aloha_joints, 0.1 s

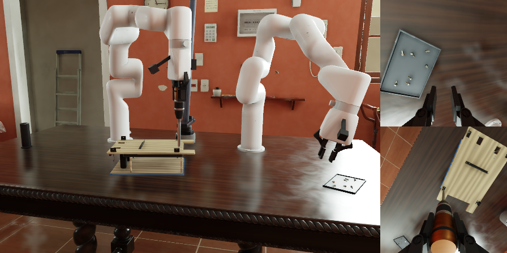R joints 33 23 17 78 -8 80 104, 464 92 289, 1 -1 -100, -80 -60 0, 34. L joints -73 12 30 127 9 52 -51, 400 596 94, 4 -27 -96, -4 -96 27, 26. Camera 1505 368 386, -96 -22 -19, -22 97 1
[-1.269, 0.210, 0.518, 2.221, 0.162, 0.900, -0.898, 0.29, 0.582, 0.395, 0.304, 1.368, -0.136, 1.398, 1.810, 0.38]

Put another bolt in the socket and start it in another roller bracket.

[-1.287, 0.249, 0.495, 2.199, 0.094, 0.754, -1.089, 0.29, 0.582, 0.395, 0.304, 1.364, -0.136, 1.402, 1.810, 0.27]
